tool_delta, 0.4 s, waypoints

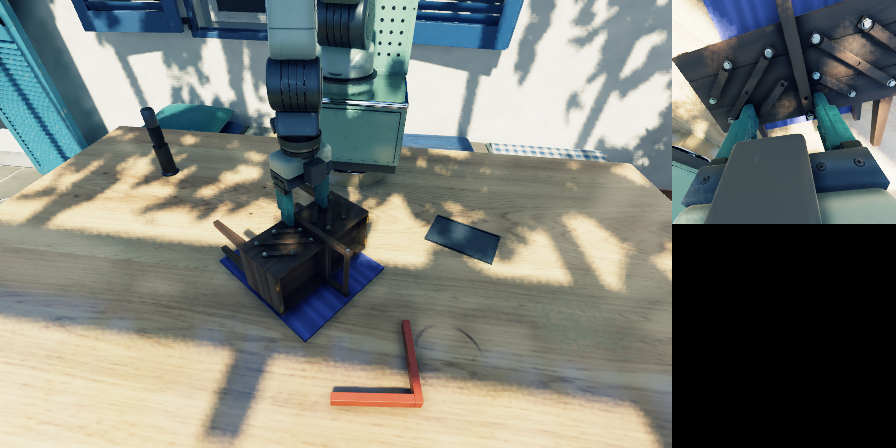R -54 372 466, 0 100 0, -74 0 -68, 69. Camera 502, 1 66 75, 100 -1 0

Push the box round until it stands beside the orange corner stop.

R512504500499500537459
